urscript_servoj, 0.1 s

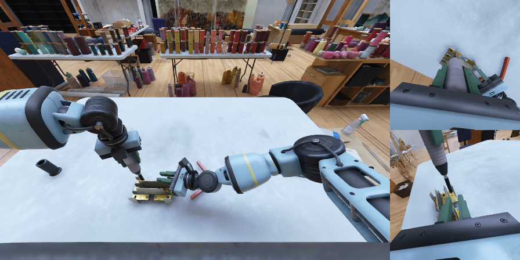R joints 94 17 -118 101 138 20 114, 411 136 92, 24 91 -34, 97 -26 -1, 16. L joints 125 51 -109 121 -87 79 -93, 418 225 199, 0 0 -100, 32 -95 0, 36. Torso joints 447. Base. Head 0 45. Camera 171 0 603, 71 0 -71, 0 -100 0
servoj([1.6486, 0.2901, -2.0563, 1.7712, 2.4155, 0.3449, 1.9971]) # right
rq_move(219) # right
servoj([2.1799, 0.8933, -1.8960, 2.1117, -1.5233, 1.3736, -1.6219]) # left
rq_move(171) # left
set_torso([0.447])
set_base([0.000, 0.000, 0.0000])
set_head([-0.0007, 0.7867])

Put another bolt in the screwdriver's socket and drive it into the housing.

servoj([1.6487, 0.2842, -2.0597, 1.7658, 2.4192, 0.3461, 1.9957]) # right
servoj([2.1820, 0.8944, -1.8944, 2.1121, -1.5202, 1.3758, -1.6236]) # left
rq_move(254) # left
set_base([0.000, 0.000, 0.0002])
set_head([-0.0021, 0.7867])
